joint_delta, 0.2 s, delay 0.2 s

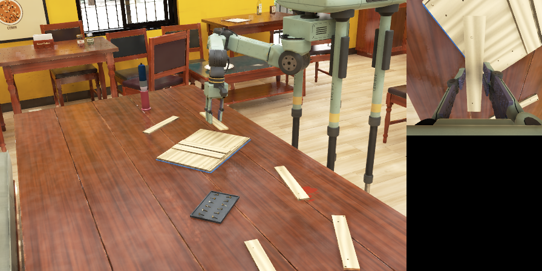R joints 58 101 -85 125 -83 86 -22, 636 36 71, 10 0 -100, 100 -1 10, 35. Torso joints 590. Base. Camera 1301 1536 690, -35 -85 -39, -92 40 -5

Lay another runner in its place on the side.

R379487498474491487325492 B500500500
